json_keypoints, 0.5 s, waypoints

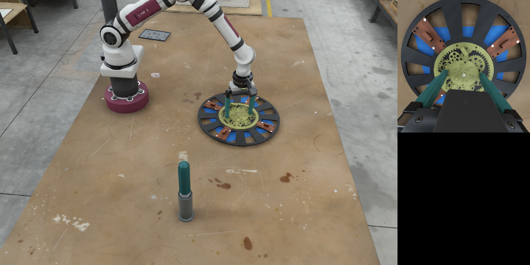R 445 -63 784, 1 0 -100, 95 32 1, 80. Camera 385 -996 1563, -7 72 -69, 100 10 0
{"arm": {"points": [444.4, -63.3, 904.2, 397.7, -79.3, 783.9, 492.5, -47.2, 784.5]}}

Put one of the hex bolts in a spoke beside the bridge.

{"arm": {"points": [434.6, -21.8, 934.7, 388.5, -37.9, 814.2, 483.2, -5.8, 815.2]}}
